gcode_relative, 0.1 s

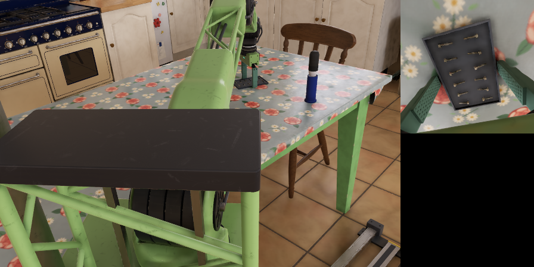R 1145 -94 12, 0 0 -100, 90 43 0, 103. Base. Camera -398 -136 633, 85 16 -50, 14 -99 -7

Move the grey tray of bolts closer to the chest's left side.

G91 G1 X0.0 Y-0.1 Z0.4 A0.0 B0.0 C0.0 S93.4
